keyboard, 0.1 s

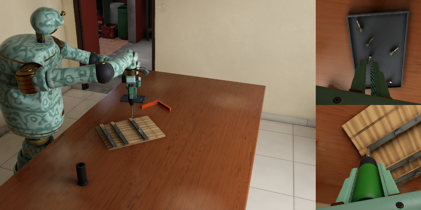R -138 762 1629, 1 100 0, 10 0 -99, 34. L -145 910 1916, 0 100 0, 43 0 90, 10. Base. Camera 937, 0 45 89, 100 -1 0

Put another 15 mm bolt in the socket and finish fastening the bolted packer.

R> f1 x34 L> f2
